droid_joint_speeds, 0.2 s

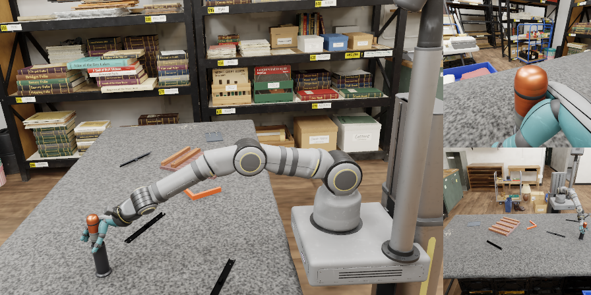R joints -3 68 2 48 -49 15 112, 781 49 114, 53 44 -72, 63 -77 -1, 68, tips 13 -1 104, 17 80 105, 4 80 105. Torso joints 517. Base. Camera 362 958 743, 2 -93 -36, -100 0 -6

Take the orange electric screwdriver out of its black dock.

[0.01, 0.05, 0.04, -0.08, 0.01, 0.03, -0.05, 0.15, 0.000, 0.000, 0.000, 0.000, 0.000, 0.000, 0.000, 0.000, 0.000, 0.000, 0.000, 0.000, 0.00]
